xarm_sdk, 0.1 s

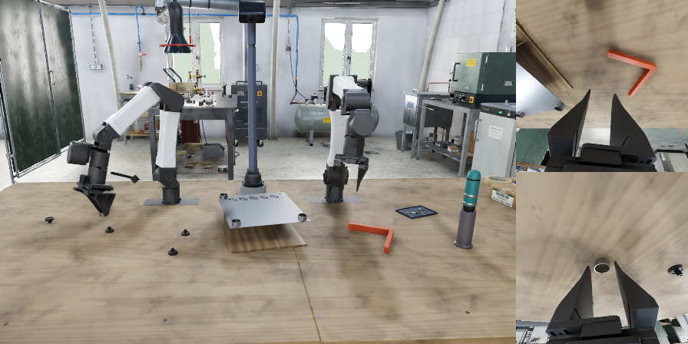R 181 -504 18, 20 -19 -96, 69 72 0, 41. L 340 278 141, 24 -12 -96, 38 92 -2, 38. Camera 1451 -45 502, -96 4 -27, 4 100 0
right.set_servo_cartesian([180.6, -504.2, 18.3, -179.9, 16.0, 136.1])
right.set_gripper_position(462)
left.set_servo_cartesian([339.6, 277.8, 140.9, -178.9, 15.4, 157.8])
left.set_gripper_position(429)

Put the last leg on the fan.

right.set_servo_cartesian([181.2, -504.8, 14.9, -179.9, 16.0, 136.1])
right.set_gripper_position(429)
left.set_servo_cartesian([339.8, 277.6, 141.0, -178.9, 15.5, 157.7])
left.set_gripper_position(425)
